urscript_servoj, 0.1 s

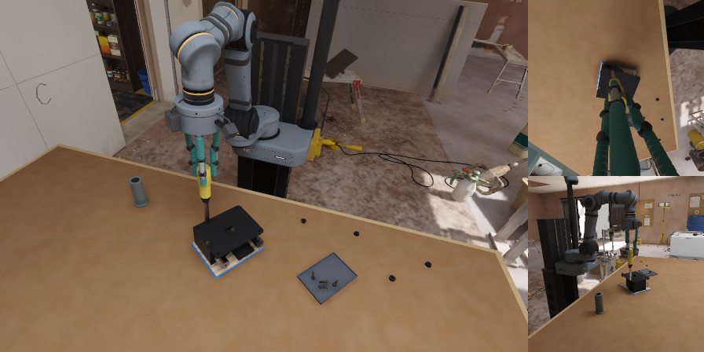R joints 13 -14 3 93 -31 100 40, 501 -32 256, 1 0 -100, -94 -35 0, 34. Torso joints 641. Base. Camera 999 224 704, -76 -16 -63, -26 96 8
servoj([0.2252, -0.2373, 0.0592, 1.6271, -0.5408, 1.7487, 0.6912])
rq_move(187)
set_torso([0.641])
set_base([0.000, 0.000, 0.0000])

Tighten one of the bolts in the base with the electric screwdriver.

servoj([0.2240, -0.2366, 0.0641, 1.6325, -0.5388, 1.7409, 0.6991])
rq_move(255)
